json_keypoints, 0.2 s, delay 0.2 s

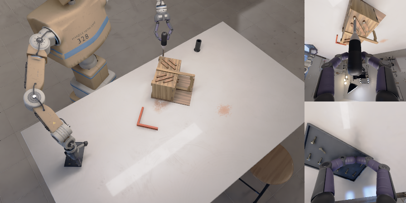R 384 -569 761, 6 -4 -100, 87 -49 7, 0, tips 0 -7 129, 0 8 130. L 472 219 1099, 41 -44 -80, 72 69 -2, 28, tips 0 22 145, 0 -23 146. Base. Camera 996 -780 2135, -28 47 -84, 85 52 0
{"right": {"points": [376.4, -564.0, 880.2, 375.0, -563.8, 759.8, 392.4, -573.6, 761.2], "thumb": [0.0, -6.9, 128.8], "index": [0.0, 7.6, 130.2]}, "left": {"points": [423.2, 272.8, 1195.1, 489.2, 236.0, 1098.8, 454.6, 202.9, 1099.6], "thumb": [0.0, 21.7, 145.3], "index": [0.0, -22.8, 146.3]}, "base": [0.0, 0.0, 0.000]}

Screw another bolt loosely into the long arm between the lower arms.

{"right": {"points": [376.3, -563.6, 877.6, 374.9, -563.4, 757.2, 392.2, -573.2, 758.6], "thumb": [0.0, -6.9, 127.7], "index": [0.0, 3.8, 128.2]}, "left": {"points": [423.2, 272.6, 1196.1, 483.8, 230.7, 1099.9, 460.0, 208.0, 1100.5], "thumb": [0.0, -6.1, 132.3], "index": [0.0, 17.4, 125.2]}, "base": [0.0, -0.1, 0.000]}
